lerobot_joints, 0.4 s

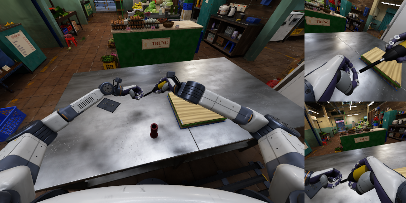R joints 56 41 -60 124 27 -64 103, 557 -30 225, 26 68 -69, 96 -23 13, 27, tips 16 24 124, 24 66 125, 6 66 125, -10 43 56, -22 42 51. L joints 51 41 -58 89 97 -42 24, 588 62 122, -27 -74 -61, -95 32 3, 0, tips 18 -41 106, 19 -53 107, 7 -44 64, -10 -42 58, -22 -41 52. Torso joints 644. Base. Head 0 48. Camera 129 0 594, 67 0 -74, 0 -100 0
{"right_j1.pos": 56.1, "right_j2.pos": 41.1, "right_j3.pos": -60.4, "right_j4.pos": 123.5, "right_j5.pos": 26.8, "right_j6.pos": -64.1, "right_j7.pos": 103.1, "right_grip.pos": 28, "right_thumb_x.pos": 15.9, "right_thumb_y.pos": 24.0, "right_thumb_z.pos": 124.2, "right_index_x.pos": 23.6, "right_index_y.pos": 65.8, "right_index_z.pos": 125.1, "right_middle_x.pos": 6.3, "right_middle_y.pos": 66.0, "right_middle_z.pos": 125.3, "right_ring_x.pos": -10.1, "right_ring_y.pos": 43.3, "right_ring_z.pos": 55.8, "right_little_x.pos": -21.6, "right_little_y.pos": 41.7, "right_little_z.pos": 51.1, "left_j1.pos": 51.3, "left_j2.pos": 41.4, "left_j3.pos": -58.4, "left_j4.pos": 89.1, "left_j5.pos": 97.5, "left_j6.pos": -41.8, "left_j7.pos": 24.1, "left_grip.pos": 0, "left_thumb_x.pos": 18.0, "left_thumb_y.pos": -40.7, "left_thumb_z.pos": 105.9, "left_index_x.pos": 19.0, "left_index_y.pos": -53.0, "left_index_z.pos": 107.1, "left_middle_x.pos": 6.7, "left_middle_y.pos": -44.3, "left_middle_z.pos": 64.3, "left_ring_x.pos": -10.0, "left_ring_y.pos": -42.0, "left_ring_z.pos": 57.5, "left_little_x.pos": -21.6, "left_little_y.pos": -41.2, "left_little_z.pos": 52.2, "t1.pos": 643.9, "forward.pos": 0.0, "left.pos": 0.0, "turn_left.pos": 0.0, "pan.pos": 0.0, "tilt.pos": 47.9}

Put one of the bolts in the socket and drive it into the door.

{"right_j1.pos": 56.2, "right_j2.pos": 41.1, "right_j3.pos": -60.3, "right_j4.pos": 123.6, "right_j5.pos": 26.9, "right_j6.pos": -64.2, "right_j7.pos": 103.1, "right_grip.pos": 13, "right_thumb_x.pos": 19.5, "right_thumb_y.pos": 52.7, "right_thumb_z.pos": 114.3, "right_index_x.pos": 21.3, "right_index_y.pos": 50.9, "right_index_z.pos": 120.2, "right_middle_x.pos": 6.6, "right_middle_y.pos": 53.9, "right_middle_z.pos": 120.3, "right_ring_x.pos": -10.2, "right_ring_y.pos": 43.6, "right_ring_z.pos": 55.6, "right_little_x.pos": -20.9, "right_little_y.pos": 40.8, "right_little_z.pos": 51.8, "left_j1.pos": 51.6, "left_j2.pos": 41.7, "left_j3.pos": -58.7, "left_j4.pos": 90.0, "left_j5.pos": 96.6, "left_j6.pos": -41.6, "left_j7.pos": 25.3, "left_grip.pos": 1, "left_thumb_x.pos": 18.2, "left_thumb_y.pos": -44.6, "left_thumb_z.pos": 103.1, "left_index_x.pos": 19.1, "left_index_y.pos": -50.7, "left_index_z.pos": 106.0, "left_middle_x.pos": 6.7, "left_middle_y.pos": -44.4, "left_middle_z.pos": 64.8, "left_ring_x.pos": -10.4, "left_ring_y.pos": -41.5, "left_ring_z.pos": 58.0, "left_little_x.pos": -21.1, "left_little_y.pos": -40.3, "left_little_z.pos": 52.9, "t1.pos": 644.0, "forward.pos": 0.1, "left.pos": -0.2, "turn_left.pos": 0.0, "pan.pos": 0.0, "tilt.pos": 48.0}
